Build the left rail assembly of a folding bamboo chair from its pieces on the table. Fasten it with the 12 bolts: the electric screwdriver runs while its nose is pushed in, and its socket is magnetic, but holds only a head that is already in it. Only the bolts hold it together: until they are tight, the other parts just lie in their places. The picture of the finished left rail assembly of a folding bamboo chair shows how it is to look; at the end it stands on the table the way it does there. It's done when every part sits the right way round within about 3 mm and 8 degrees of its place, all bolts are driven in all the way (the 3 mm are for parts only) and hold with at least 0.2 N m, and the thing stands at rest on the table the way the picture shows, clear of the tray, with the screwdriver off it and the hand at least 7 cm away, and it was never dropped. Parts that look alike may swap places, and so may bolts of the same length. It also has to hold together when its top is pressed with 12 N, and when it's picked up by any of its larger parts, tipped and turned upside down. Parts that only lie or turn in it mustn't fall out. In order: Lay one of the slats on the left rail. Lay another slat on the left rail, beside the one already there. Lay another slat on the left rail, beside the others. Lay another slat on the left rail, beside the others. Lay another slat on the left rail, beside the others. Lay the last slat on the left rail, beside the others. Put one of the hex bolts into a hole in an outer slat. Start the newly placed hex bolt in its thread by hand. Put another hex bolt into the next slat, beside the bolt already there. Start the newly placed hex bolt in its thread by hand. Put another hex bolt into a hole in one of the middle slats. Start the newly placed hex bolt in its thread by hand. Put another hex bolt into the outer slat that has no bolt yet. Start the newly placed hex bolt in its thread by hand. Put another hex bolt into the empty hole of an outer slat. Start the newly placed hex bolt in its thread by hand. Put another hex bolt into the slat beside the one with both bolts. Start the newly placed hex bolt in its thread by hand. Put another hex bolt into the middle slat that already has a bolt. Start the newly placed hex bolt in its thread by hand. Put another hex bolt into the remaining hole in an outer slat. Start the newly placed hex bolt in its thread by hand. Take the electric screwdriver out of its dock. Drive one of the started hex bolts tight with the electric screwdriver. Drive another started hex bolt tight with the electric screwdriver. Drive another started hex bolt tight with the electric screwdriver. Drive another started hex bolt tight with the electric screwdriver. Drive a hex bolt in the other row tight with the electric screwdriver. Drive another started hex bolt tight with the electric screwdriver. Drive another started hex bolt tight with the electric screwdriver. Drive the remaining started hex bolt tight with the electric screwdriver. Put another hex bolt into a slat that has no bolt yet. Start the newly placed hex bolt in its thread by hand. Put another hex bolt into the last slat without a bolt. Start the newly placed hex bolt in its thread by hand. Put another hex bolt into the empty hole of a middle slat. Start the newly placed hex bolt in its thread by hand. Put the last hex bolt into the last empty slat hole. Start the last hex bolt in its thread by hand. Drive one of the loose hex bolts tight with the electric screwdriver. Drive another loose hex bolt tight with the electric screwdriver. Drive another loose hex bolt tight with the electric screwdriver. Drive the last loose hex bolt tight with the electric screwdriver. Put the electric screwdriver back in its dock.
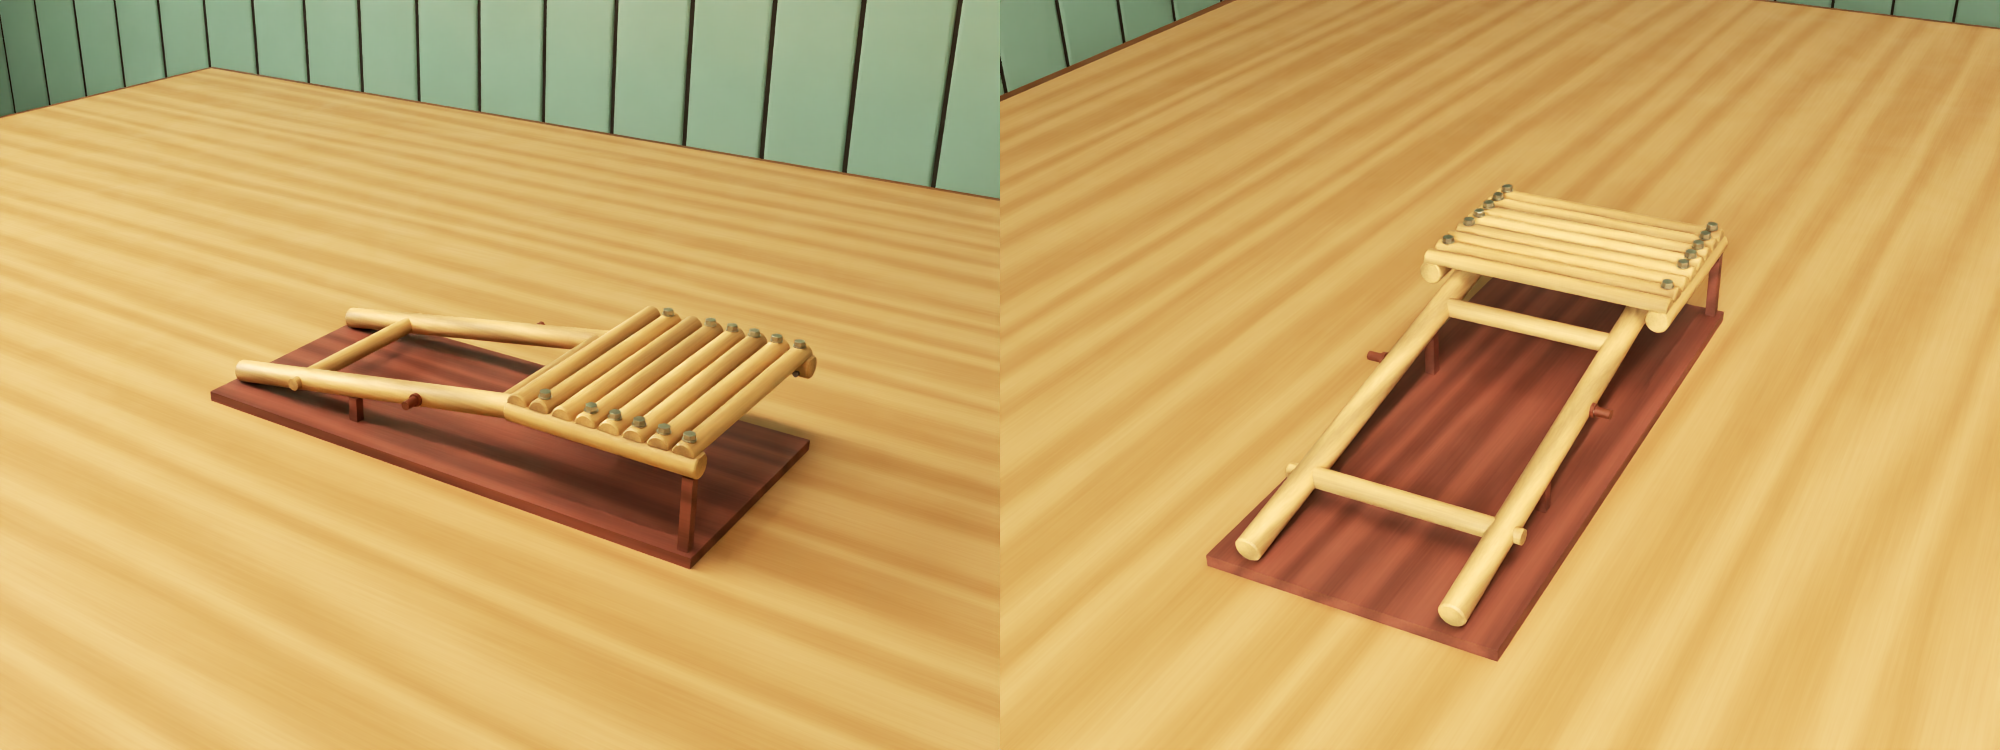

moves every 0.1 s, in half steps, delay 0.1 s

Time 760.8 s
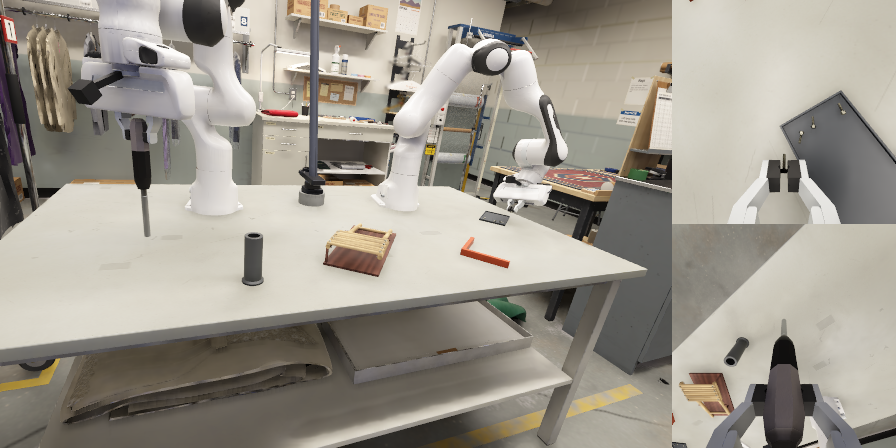C519 R418526410500600500404500529027e409438523 L678587579451574454455524586006e628456591

L489498394476554481500
L483498396476554483500
L479498397478552484500
L471500400478552484500
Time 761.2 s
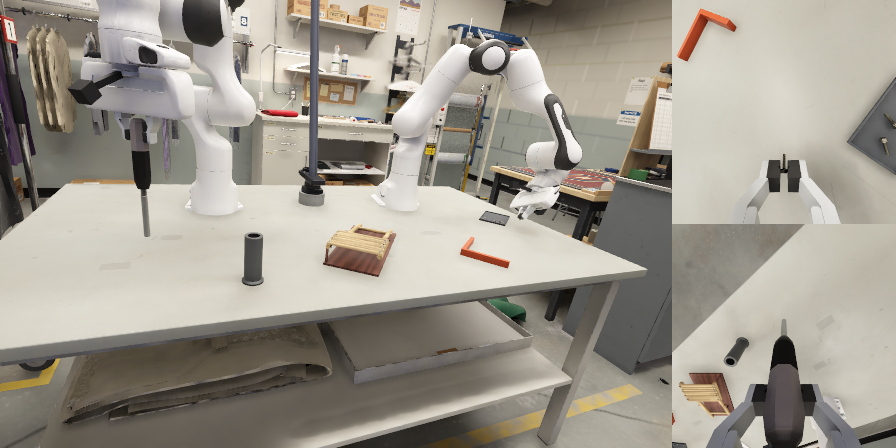C519 R418526410500600500404500529027e409438523 L676587557444574463497543590006e627457584

L464504404476552483500
L458506403475552485500
L452502400475550487500
L444500401475550487500
